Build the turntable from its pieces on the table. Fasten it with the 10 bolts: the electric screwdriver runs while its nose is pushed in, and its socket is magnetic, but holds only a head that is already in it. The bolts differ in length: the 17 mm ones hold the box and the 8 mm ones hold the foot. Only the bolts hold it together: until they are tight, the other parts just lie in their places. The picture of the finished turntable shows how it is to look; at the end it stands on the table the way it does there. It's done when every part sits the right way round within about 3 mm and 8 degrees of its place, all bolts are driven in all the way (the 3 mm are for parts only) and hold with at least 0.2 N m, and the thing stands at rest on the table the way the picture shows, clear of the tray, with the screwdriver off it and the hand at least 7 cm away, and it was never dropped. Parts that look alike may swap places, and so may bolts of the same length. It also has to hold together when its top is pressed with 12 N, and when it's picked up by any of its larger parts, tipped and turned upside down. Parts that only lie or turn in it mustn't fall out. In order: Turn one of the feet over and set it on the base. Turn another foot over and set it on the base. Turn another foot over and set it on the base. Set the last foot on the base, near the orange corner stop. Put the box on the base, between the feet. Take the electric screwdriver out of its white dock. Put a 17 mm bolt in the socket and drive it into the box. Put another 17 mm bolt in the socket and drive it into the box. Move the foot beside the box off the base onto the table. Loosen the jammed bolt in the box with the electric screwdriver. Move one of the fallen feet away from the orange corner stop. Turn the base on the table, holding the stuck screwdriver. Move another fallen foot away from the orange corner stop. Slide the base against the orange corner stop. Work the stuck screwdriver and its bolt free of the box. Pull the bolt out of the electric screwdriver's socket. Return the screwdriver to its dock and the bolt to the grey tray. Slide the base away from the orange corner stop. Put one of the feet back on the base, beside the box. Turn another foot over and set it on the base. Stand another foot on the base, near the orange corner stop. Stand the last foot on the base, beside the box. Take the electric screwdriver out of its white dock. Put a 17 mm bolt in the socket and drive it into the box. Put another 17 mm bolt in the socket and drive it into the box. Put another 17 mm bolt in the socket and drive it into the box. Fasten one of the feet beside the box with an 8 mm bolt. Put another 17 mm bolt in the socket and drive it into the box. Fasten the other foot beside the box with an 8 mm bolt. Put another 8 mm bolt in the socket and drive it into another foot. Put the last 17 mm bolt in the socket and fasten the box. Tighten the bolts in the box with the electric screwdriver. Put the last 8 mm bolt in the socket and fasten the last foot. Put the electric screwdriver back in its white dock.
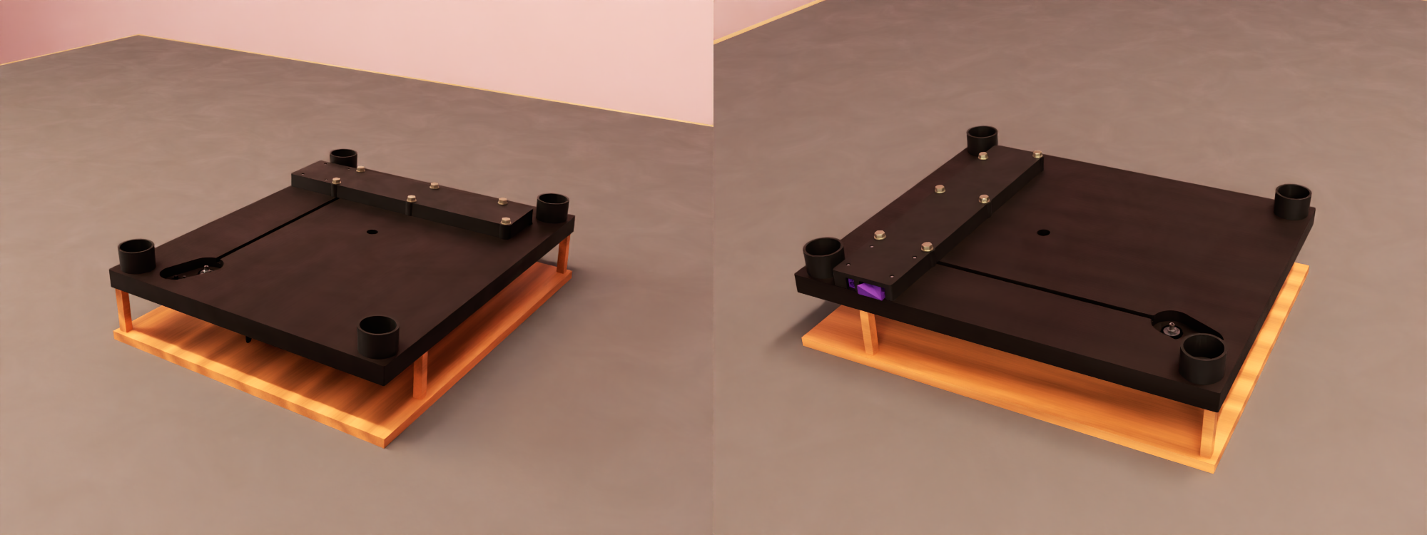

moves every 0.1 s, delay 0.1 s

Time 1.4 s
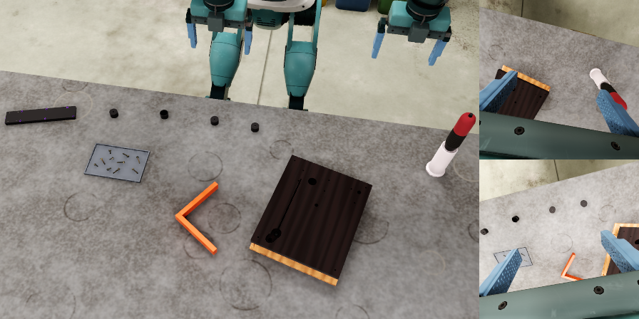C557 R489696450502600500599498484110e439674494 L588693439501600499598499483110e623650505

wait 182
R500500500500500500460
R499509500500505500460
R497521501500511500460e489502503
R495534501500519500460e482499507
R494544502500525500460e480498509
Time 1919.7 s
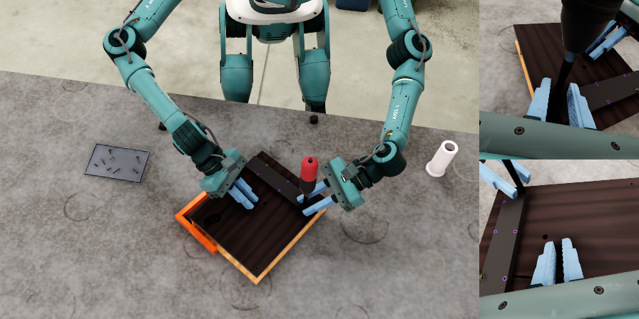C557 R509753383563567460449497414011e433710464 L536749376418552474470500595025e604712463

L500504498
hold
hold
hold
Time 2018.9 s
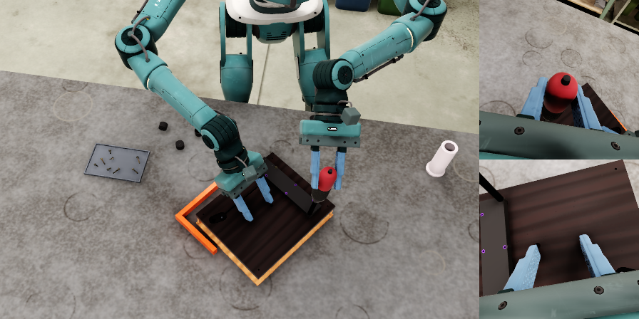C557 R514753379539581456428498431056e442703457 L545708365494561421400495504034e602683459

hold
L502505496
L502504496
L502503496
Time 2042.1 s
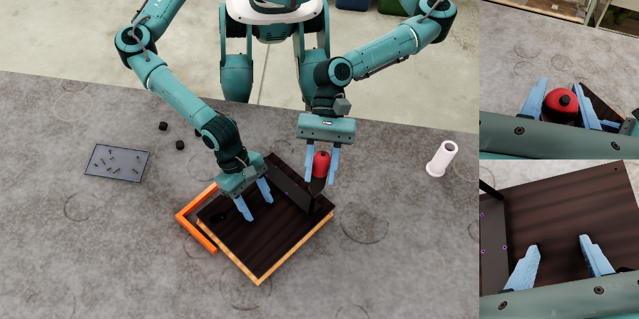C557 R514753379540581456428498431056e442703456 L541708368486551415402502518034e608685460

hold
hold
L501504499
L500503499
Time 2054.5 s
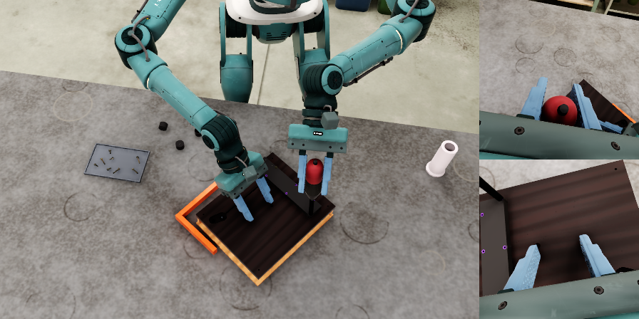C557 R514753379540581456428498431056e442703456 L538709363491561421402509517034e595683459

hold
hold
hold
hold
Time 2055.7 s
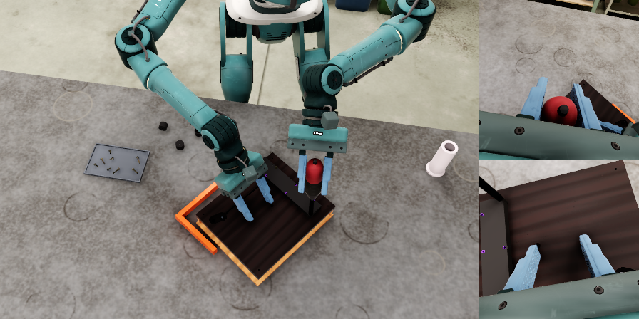C557 R514753379540581456428498431056e442703456 L538709363491561421402508518034e595683459

hold
hold
hold
hold
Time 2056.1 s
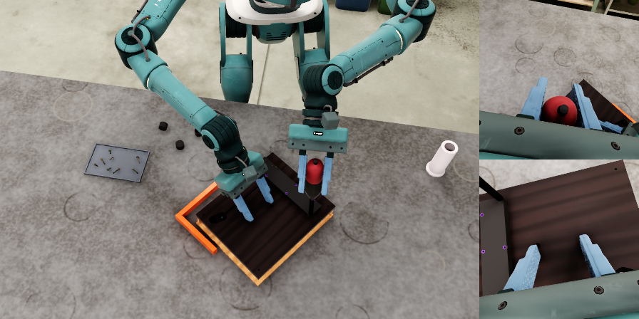C557 R514753379540581456428498431056e442703456 L538709363491561421402508518033e595683459

hold
hold
hold
hold
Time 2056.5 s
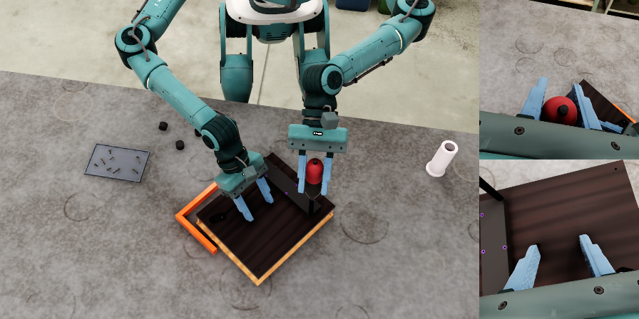C557 R514753379540581456428498431056e442703456 L538709363491561421402508518033e595683459

hold
hold
hold
hold
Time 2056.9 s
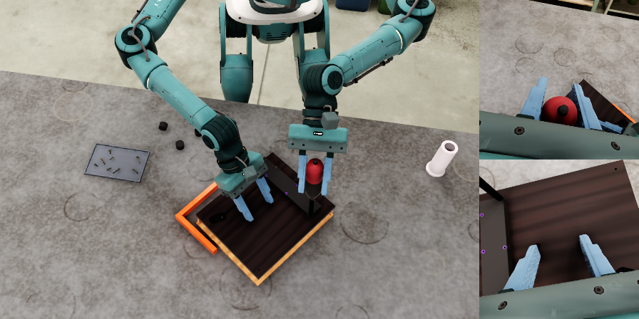C557 R514753379540581456428498431056e442703456 L538709363491561422402508518033e595683459

hold
hold
hold
hold
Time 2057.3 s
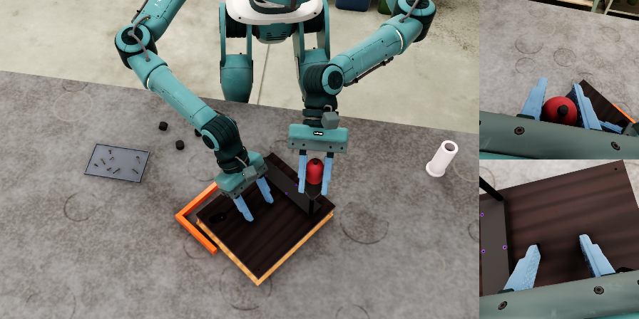C557 R514753379540581456428498431056e442703456 L538709363491561421402508518034e596683459

hold
hold
hold
hold
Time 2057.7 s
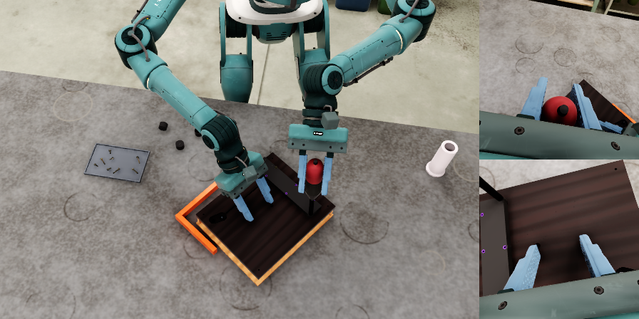C557 R514753379540581456428498431056e442703456 L538709363491561421402509518034e595683459

hold
hold
hold
hold
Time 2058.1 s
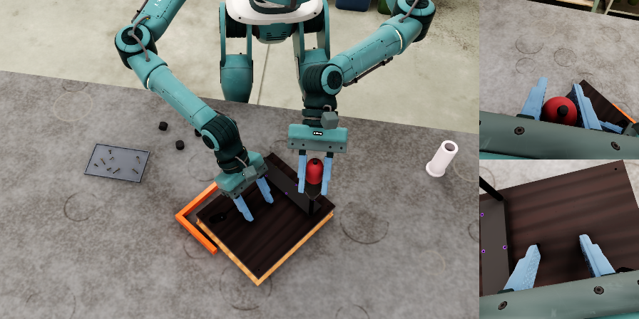C557 R514753379540581456428498431056e442703456 L538709363491561421402509518034e595683459

hold
L500503498500500501500
hold
hold
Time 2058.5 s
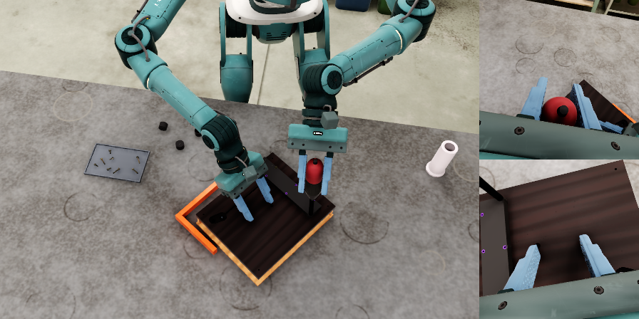C557 R514753379540581456428498431056e442703456 L538709363491561421402508518034e596683459

hold
L499504497
L499503496
L499503494501500501500
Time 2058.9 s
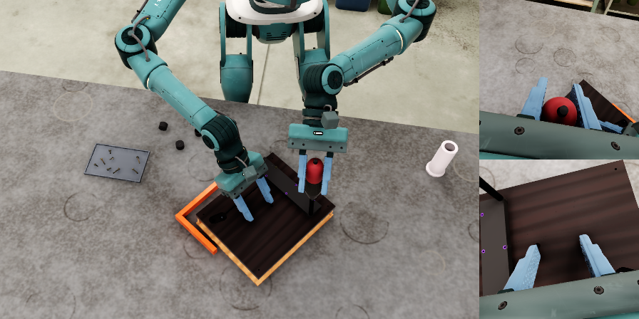C557 R514753379540581456428498431056e442703456 L538709363491561421402508518033e595683459

L499503493
L500503492501500501500
L502504491502500502500
L501504491502500501500
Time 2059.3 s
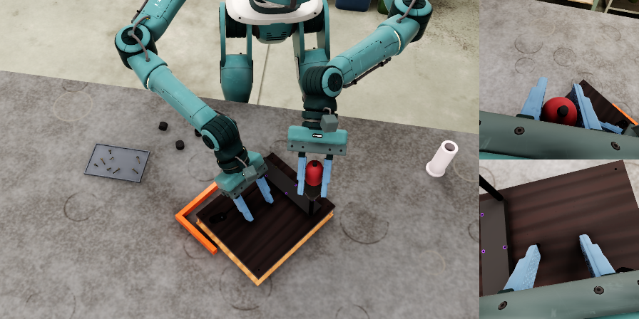C557 R514753379540581456428498431056e442703456 L538709361491563423402508518034e593683459

L501503492501500502500
L502503493501500502500
L503503494501500502500
L503503495
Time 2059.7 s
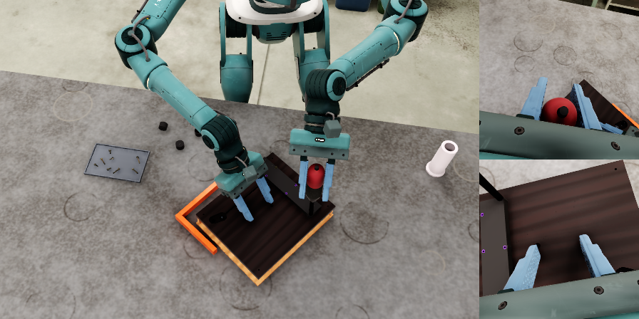C557 R514753379540581456428498431056e442703456 L538709360490565425402506518034e591683459

L503503495500500502500
L504503495500500502500
L504503495501500502500
L504503495
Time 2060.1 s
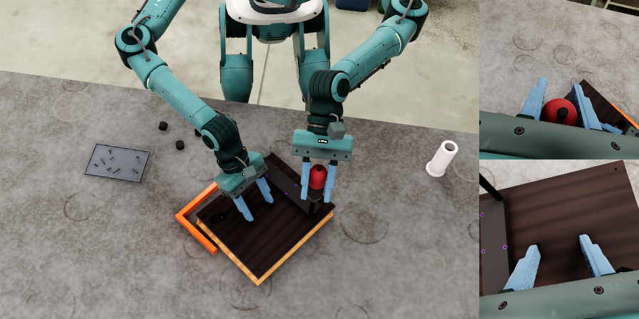C557 R514753379540581456428498431056e442703456 L539710359489566426402504519034e592683459

L504503495500499502500
L505503495
L506503495500499502500
L506503496500500503500
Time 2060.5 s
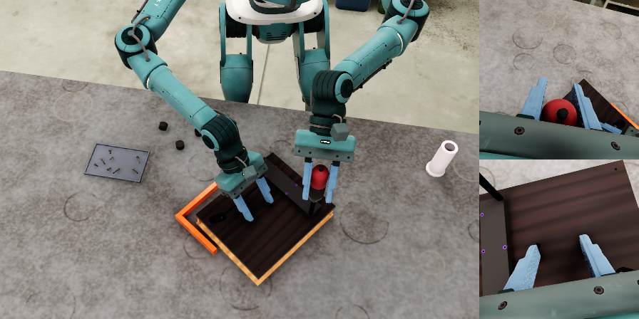C557 R514753379540581456428498431056e442703456 L540710359488567426402503518034e592683459

L506503496
L506503496500500502500
L507503496500499502500
L507503496500499503500
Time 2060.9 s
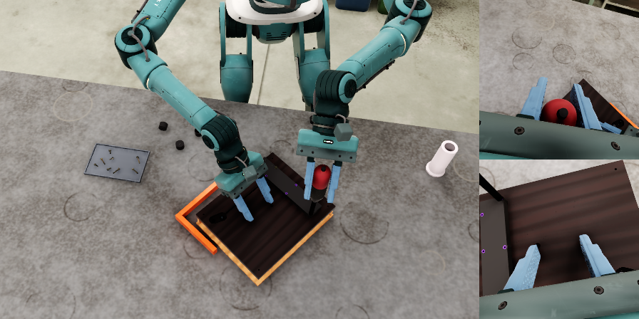C557 R514753379540581456428498431056e442703456 L541710359486566426402501519034e594684459

L508503496500499503500
L508504496499499503500
hold
hold
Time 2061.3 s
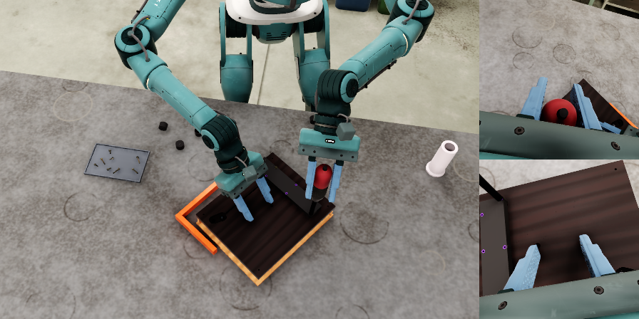C557 R514753379540581456428498431056e442703456 L541710360486566426402499518034e595684459

hold
hold
hold
hold
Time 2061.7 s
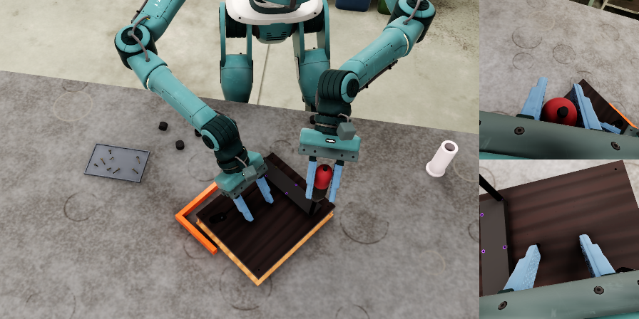C557 R514753379540581456428498431056e442703456 L541710360486566426402499518034e595684459

hold
L507504495500500502500
L507503495
hold
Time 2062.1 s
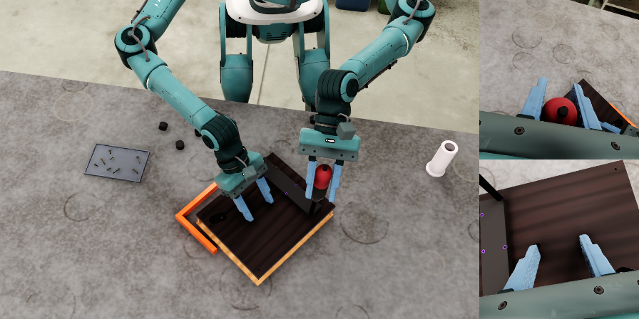C557 R514753379540581456428498431056e442703456 L541710360486566426402500519034e596684459

L507503495500499503500
hold
hold
hold
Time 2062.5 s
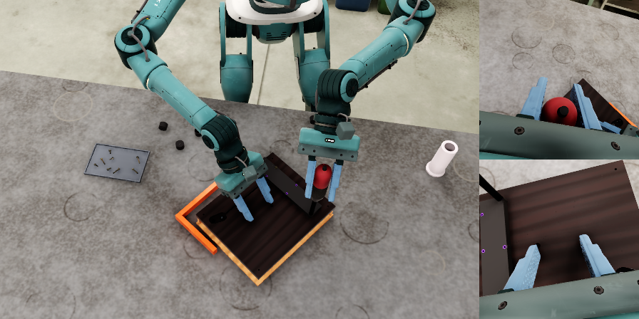C557 R514753379540581456428498431056e442703456 L541710360486566426402500519034e596684459

hold
L508503494
hold
hold
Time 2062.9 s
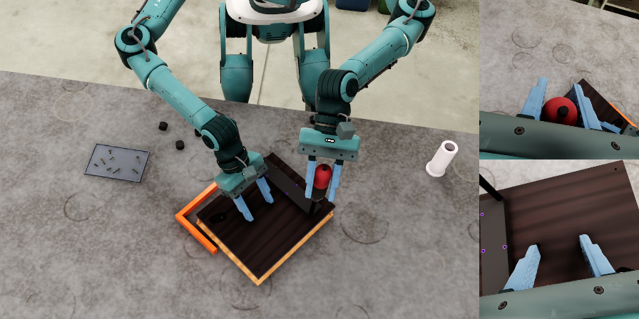C557 R514753379540581456428498431056e442703456 L541710360486566426402499519034e596684459

hold
hold
L506504495
L502503496499499500500
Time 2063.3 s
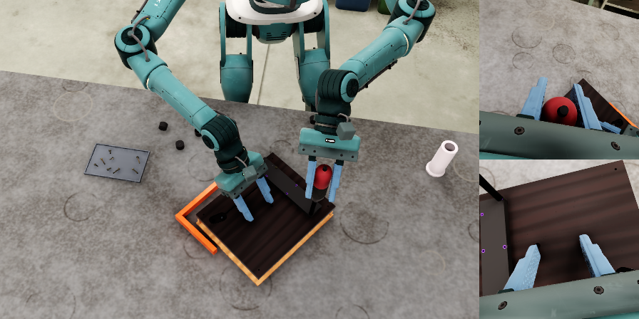C557 R514753379540581456428498431056e442703456 L541710360486566426402499519034e595684459

L499502496499499498500
L496502496498500498500
L496502496498500498500
L498502496
